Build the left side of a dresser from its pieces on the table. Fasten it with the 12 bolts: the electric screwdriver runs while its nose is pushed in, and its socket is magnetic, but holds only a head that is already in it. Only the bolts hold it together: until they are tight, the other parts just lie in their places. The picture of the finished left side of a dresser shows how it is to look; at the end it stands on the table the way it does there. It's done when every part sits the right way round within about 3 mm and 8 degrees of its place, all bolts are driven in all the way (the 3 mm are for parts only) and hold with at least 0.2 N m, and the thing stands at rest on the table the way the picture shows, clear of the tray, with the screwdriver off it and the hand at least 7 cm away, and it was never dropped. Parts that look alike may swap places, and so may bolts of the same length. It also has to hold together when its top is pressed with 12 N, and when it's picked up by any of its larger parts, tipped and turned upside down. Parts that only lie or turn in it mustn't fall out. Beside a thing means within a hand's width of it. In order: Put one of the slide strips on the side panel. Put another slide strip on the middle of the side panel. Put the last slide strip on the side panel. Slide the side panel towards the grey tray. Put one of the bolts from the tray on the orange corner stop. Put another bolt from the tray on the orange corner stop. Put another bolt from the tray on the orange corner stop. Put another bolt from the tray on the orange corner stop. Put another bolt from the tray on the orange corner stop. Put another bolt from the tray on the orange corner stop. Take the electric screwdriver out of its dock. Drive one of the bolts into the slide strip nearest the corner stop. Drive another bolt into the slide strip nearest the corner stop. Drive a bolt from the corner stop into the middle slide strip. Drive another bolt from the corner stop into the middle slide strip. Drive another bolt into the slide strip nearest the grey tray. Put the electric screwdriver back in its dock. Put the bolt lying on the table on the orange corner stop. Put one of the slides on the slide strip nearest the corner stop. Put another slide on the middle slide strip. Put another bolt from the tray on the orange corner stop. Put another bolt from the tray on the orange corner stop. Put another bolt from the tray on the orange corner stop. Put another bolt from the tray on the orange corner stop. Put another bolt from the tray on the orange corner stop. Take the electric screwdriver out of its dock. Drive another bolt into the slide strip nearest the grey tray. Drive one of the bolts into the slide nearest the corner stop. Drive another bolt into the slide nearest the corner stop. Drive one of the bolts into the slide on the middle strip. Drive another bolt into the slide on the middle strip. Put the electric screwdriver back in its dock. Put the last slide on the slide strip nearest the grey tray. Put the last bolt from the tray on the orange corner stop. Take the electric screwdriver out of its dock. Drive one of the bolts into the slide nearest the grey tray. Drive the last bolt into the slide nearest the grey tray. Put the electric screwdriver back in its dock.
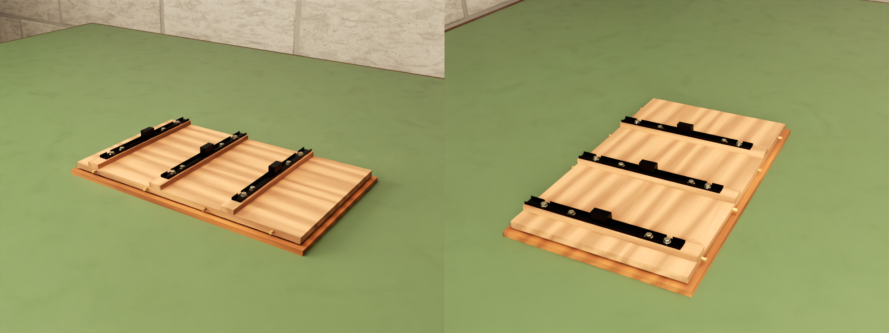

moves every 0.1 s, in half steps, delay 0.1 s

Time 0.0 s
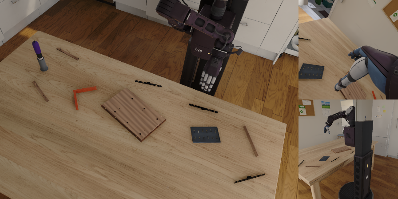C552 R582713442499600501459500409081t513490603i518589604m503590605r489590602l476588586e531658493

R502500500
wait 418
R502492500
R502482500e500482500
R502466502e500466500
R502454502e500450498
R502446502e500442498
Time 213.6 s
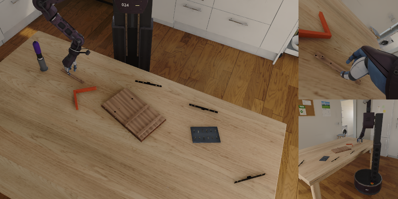C552 R403794525499600500438500422016t513520605i513559606m505537562r492534555l482533550e377698556

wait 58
R502498498
R502492498
R502482500
R502474500
R502468500
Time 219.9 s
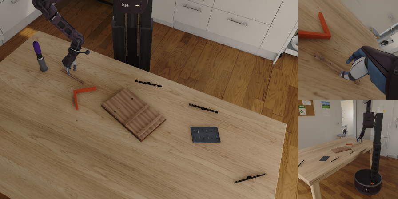C552 R402793525499600501438500422016t513520605i513559606m505537562r492534555l482533550e377697556

R502470500
R502474500
R502484500
hold
hold
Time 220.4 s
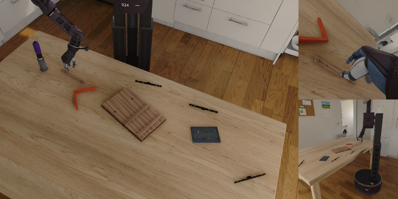C552 R402786525499600501438500422016t513520605i513559606m505537562r492534555l482533550e375692558

hold
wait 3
B496497500
B486490501
B472481501
B461473502
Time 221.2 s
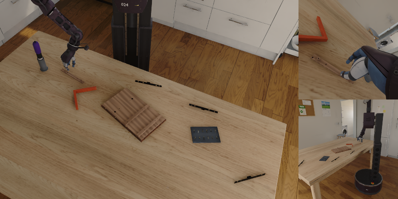C552 R401786528499600501438500421016t513520605i513559606m505537562r492534555l482533550e374692560

B456469502
B456469502
B462474501
B473482501
B487491501
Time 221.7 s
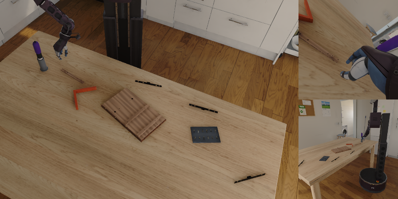C552 R386786548499600500438500421016t513520605i513559606m505537562r492534555l482533550e359692580

hold
R505500492
hold
hold
hold
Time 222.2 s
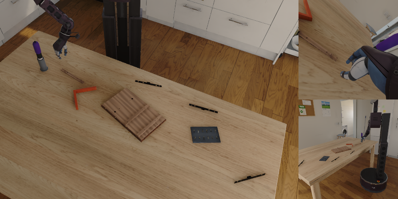C552 R385786550499600501439500421016t513520605i513559606m505537562r492534555l482533550e357692583

hold
hold
hold
hold
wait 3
Rt500499500i500501500
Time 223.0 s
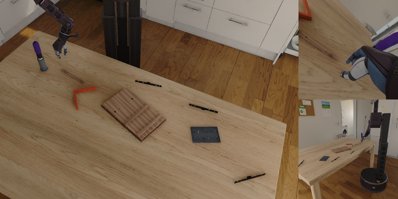C552 R385786551499600501439500421016t513520605i513559606m505537562r492534555l482533550e357692583

Rt500492501i499509501
Rt500481501i499520501
Rt500474499i500525499
Rt500477498i501521497
hold
hold
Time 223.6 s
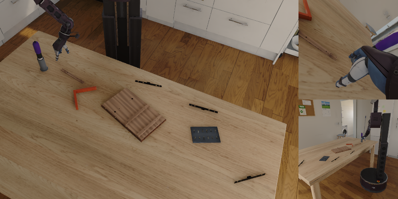C552 R385786551499600501439500421056t513493604i513586605m505537562r492534555l482533550e357692583

Rt500498499
hold
hold
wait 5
Rt500504501i499497501
R507500492500492502500t500510500i499490499
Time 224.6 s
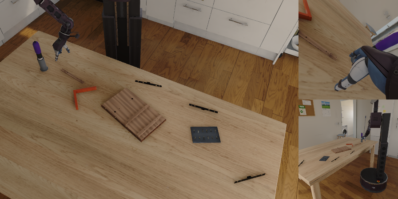C552 R385786551499600501439500421061t513490603i513589604m505537562r492534555l482533550e357692583

R515500485500480506500t500515494i499488496
R524502476499466510500t500515488i500487490
R530502468497456514500t500511488i501489488
R537502463497448518500t501511492i501490491
R539500461496444522500t501511496i501490495
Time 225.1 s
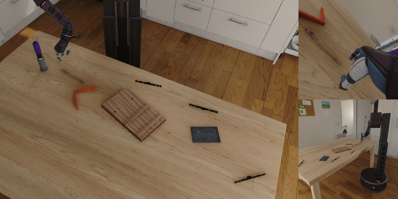C552 R389787546492600498459495409032t513509593i513569594m505537562r492534555l482533550e358694582

R539502459494442524500i501491499
R537502459492444525500t501506499i501489500
R539502461492446527500i501495500
R539502463490446529500i501495500
R541502463490446529500i500498500e514518473
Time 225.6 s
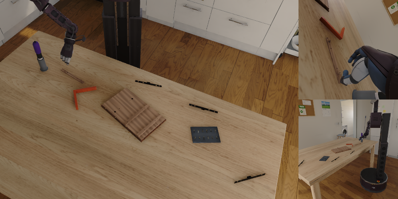C552 R397787536474596486507487401015t514520590i514557592m505537562r492534555l482533550e360699578

R539504463488448531500t500502500
R539502463487450533500t500503500
R537504465487450535500t499500500i500499499
R537504465485452535500t500503499i501496498m500500499r500500499l500500499
R537504463483454537500t500505498i501493497m500500497r500500497l501500498
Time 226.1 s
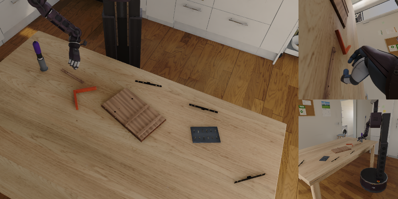C552 R406788526460584462552486415011t514522590i515555592m505537562r492534555l482533550e364704572

R539504463483458537500t501507498
R537506463483460537500t500500501i499503501m500500501r500500501l500500501
R533510466483466535500m500500502e526522468
R528512470483472533500
R520524477488482523500m500500501
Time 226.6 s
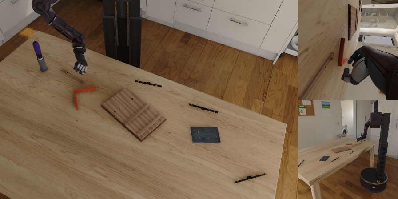C552 R413789517454563437579496439008t514525590i515554591m505537561r492534555l482533550e369709566

R511538489493490512500
R504542498498498504500
R504536502
R504522502
hold
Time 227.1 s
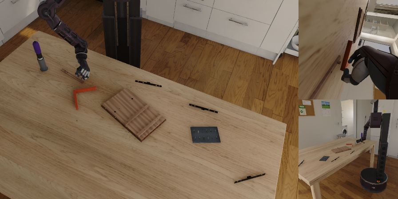C552 R415797514453556432583500444009t514524591i515555591m505536562r492534555l482533550e376716563

hold
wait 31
R502502500
R502512500
R502524500
R502526500
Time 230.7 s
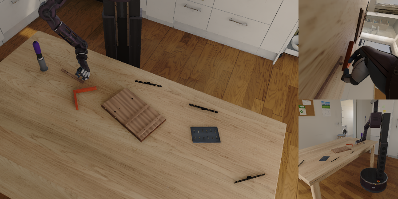C552 R415799515453557432583500444009t514524591i515555591m505536562r492534555l482533550e377717563

R502520500
R502510500
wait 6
R502500500
R502502500
hold
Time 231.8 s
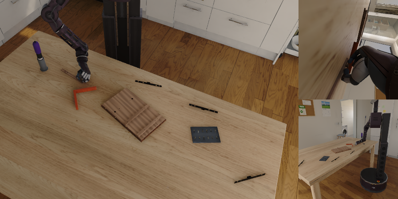C552 R415803515453557432583500444009t514524591i515555591m505536562r492534555l482533550e379720563

Rt501500500
hold
hold
hold
Rt502501500
hold
hold
hold
R502500500
Rt503501500
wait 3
R502500500
hold
hold
R502498500
hold
hold
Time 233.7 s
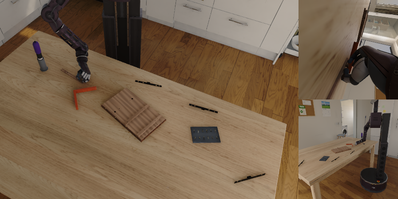C552 R415803515453557432583500444009t515524590i515555591m505537562r492534555l482533550e379720563

hold
hold
hold
hold
Rt501500500
hold
Rt500500501
hold
hold
hold
Rt500499500
hold
hold
hold
R502498498t500499500
hold
Rt499500500
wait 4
Rt500501500
Rt501505500i501496501
hold
Rt500504500i500495500
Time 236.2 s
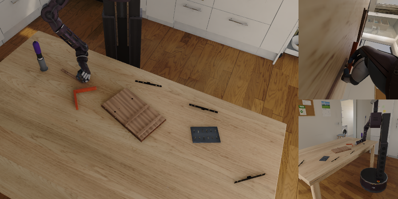C552 R415802514453557432583500444008t514525591i515554591m505536562r492534555l482533550e379720563

Ri500494500
hold
Rt500496500i501495500
Rt500499499i500499499
Rt501503498i501496497m500500499r500500499l500500499
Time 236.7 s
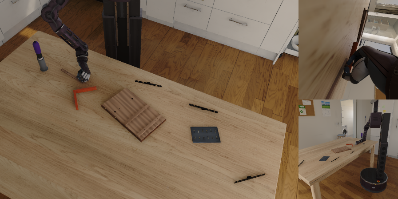C552 R415802514453557432583500444001t514528591i515547592m505537562r492534555l482533550e379720563

Rt501507497i501495497m500500497r500500497l501500498
hold
Rm500500497l501500498
Rm500500497r500500498l500500498
Rr499500498l500500498
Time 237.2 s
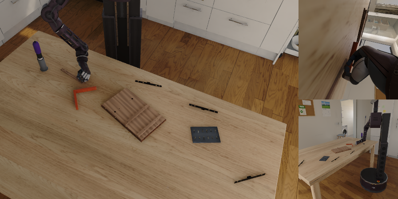C552 R415802514453557432583500444000t515529590i516545591m506537559r492534552l483533548e379720563

Rm500500497r499500498l500500498
Rr500500498l500500498
Rm500500498r500500498
Rm500500498r500501498l500501498
Rr500501498
R500498500502500500500m500501498
R500498500506500496500l500501499
R500498498513500493500r500501499e491480489
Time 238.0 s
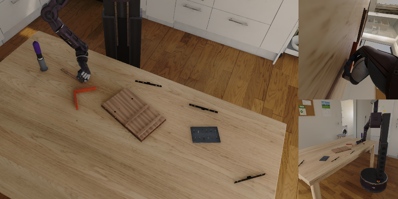C552 R415802514453557432583501444000t515529590i516545591m506537553r492535548l482534544e379720563

R500498496521500486500
R500494494529498482500l500501500
R498494496534500478500
R496494496536500477500i501495497
R496496494536500475500t500505499
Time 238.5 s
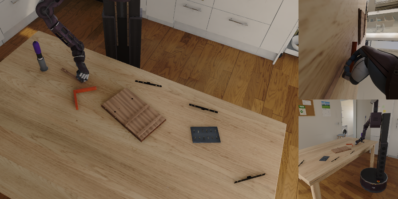C552 R415802514463576446583501444000t515529590i516545591m506538553r492536547l482535543e375713560

R497494492536500475500
R497496492536500477500
R496496494536500477500
R496498494536500477500
R497498492536500477500
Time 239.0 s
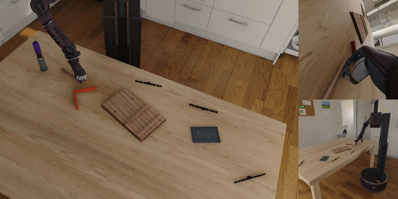C552 R415802513480594472583501444000t514529591i516545591m506538553r492536547l482535543e371706558

R497500492536500477500
R497500492536500475500
R498502494536500475500
R498504494536500477500t501505497
R498504494534500478500i500496498
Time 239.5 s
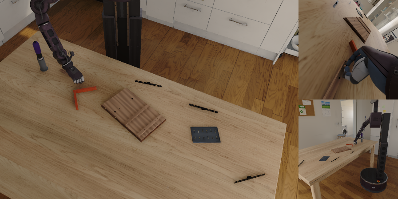C552 R414802512501600501583500444000t514529591i516544591m506538553r492536547l482535543e372704555

R497506492534500478500e527528484
R496506494532500478500
R496506496530500480500t501506498i501496499
R498506498525500484500
R500508498521500488500
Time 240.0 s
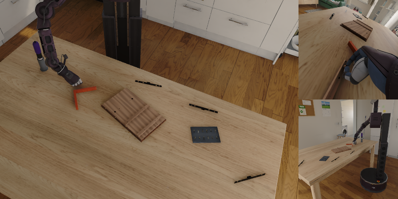C552 R413802511519594527583500444000t515529590i516544590m506538553r492536547l482535543e378709550

R500508500517500491500
R502508502513500493500
hold
hold
Rt501506497
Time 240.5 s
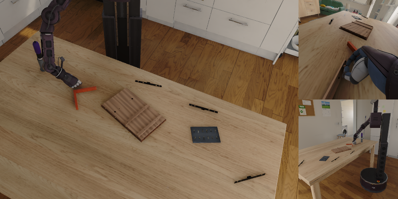C552 R413802511525589537583500444000t515529590i517544591m506538553r492536547l482535543e385714547

hold
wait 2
Ri500497499
Rt500502499i500499500
Rt500499500i500501500
Rt500497500i500503500
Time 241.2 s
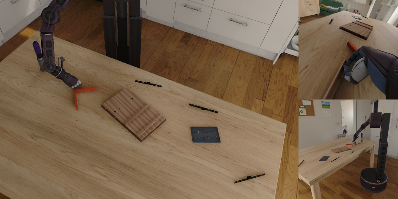C552 R413802511525589537583500444000t515529590i517544591m506538553r492536547l482535543e386714547

Rt500495500i500505500
Rt500491501i499512501m500499503r500500501l500499502
R502504502t500495500i498514502m500499506r500498505
Rt500499500i498508501m500498506r500499505l500498505
Ri499502501m500500505r500499505l501498505
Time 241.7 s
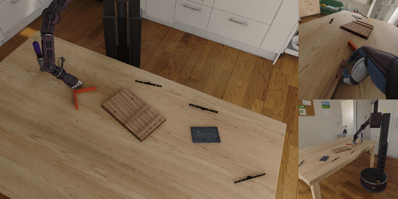C552 R413803511525589537583500444012t515521590i515556591m506536557r492535550l482534545e386715547

Rm500500504r500499504
R502498502i500499500r500499503
R502488500l500500501
R502474500m500500501
R500468500
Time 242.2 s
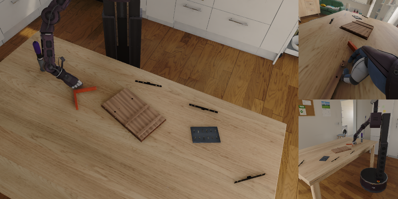C552 R413802511525590537583500444010t515523590i515556591m506536562r492533555l482532550e385714547

R500470502
R502480502
hold
hold
hold
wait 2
